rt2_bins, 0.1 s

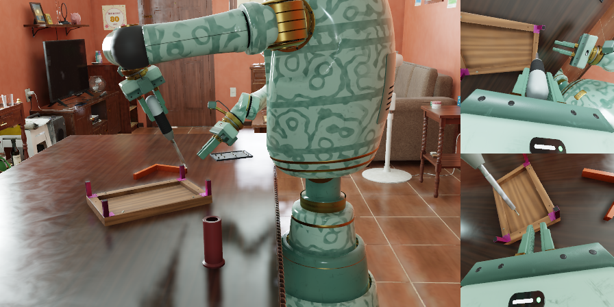R 381 -31 109, 54 53 -65, 62 -78 -12, 14. L 449 108 259, -24 -34 -91, -66 -63 41, 32. Base. Camera -227 1250 483, 36 -90 -26, -93 -37 -3

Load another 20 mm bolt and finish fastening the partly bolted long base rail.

0 129 110 126 128 140 111 216 130 120 127 133 121 119 204 128 128 128
